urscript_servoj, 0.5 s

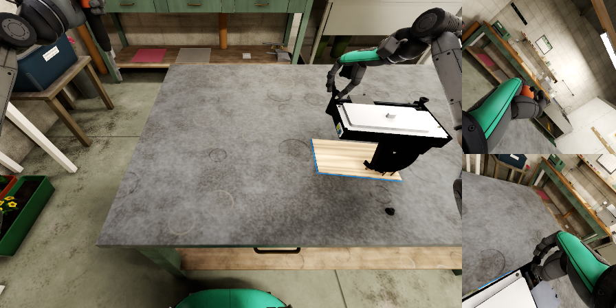R joints 58 38 -18 73 62 -80 -24, 640 -319 214, 4 6 -100, 86 51 6, 18, tips 15 30 125, 24 63 125, 6 63 125, -10 41 62, -22 40 56. L joints 48 38 -11 90 71 -29 68, 690 248 446, 49 -87 8, -86 -50 -8, 0, tips 36 -63 103, 20 -36 70, 6 -34 69, -9 -32 64, -22 -32 59. Torso joints 243. Base. Camera 137 -1 531, 64 -1 -77, -1 -100 0
servoj([1.0108, 0.6638, -0.3089, 1.2801, 1.0745, -1.4028, -0.4104]) # right
rq_move(208) # right
set_thumb([0.015, 0.030, 0.125]) # right
set_index([0.024, 0.063, 0.125]) # right
set_middle([0.006, 0.063, 0.125]) # right
set_ring([-0.010, 0.041, 0.062]) # right
set_little([-0.022, 0.040, 0.056]) # right
servoj([0.8395, 0.6630, -0.1965, 1.5732, 1.2324, -0.5096, 1.1798]) # left
rq_move(255) # left
set_thumb([0.036, -0.063, 0.103]) # left
set_index([0.020, -0.036, 0.070]) # left
set_middle([0.006, -0.034, 0.069]) # left
set_ring([-0.009, -0.032, 0.064]) # left
set_little([-0.022, -0.032, 0.059]) # left
set_torso([0.243])
set_base([0.000, 0.000, 0.0000])

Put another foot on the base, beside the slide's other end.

servoj([1.0032, 0.6650, -0.3128, 1.2883, 1.0630, -1.3962, -0.4003]) # right
rq_move(219) # right
set_thumb([0.015, 0.033, 0.124]) # right
set_index([0.023, 0.063, 0.125]) # right
set_middle([0.006, 0.062, 0.125]) # right
servoj([0.8421, 0.6657, -0.1978, 1.5751, 1.2278, -0.5153, 1.1838]) # left
set_thumb([0.034, -0.065, 0.102]) # left
set_index([0.022, -0.047, 0.058]) # left
set_middle([0.006, -0.043, 0.057]) # left
set_ring([-0.010, -0.044, 0.054]) # left
set_little([-0.022, -0.040, 0.049]) # left
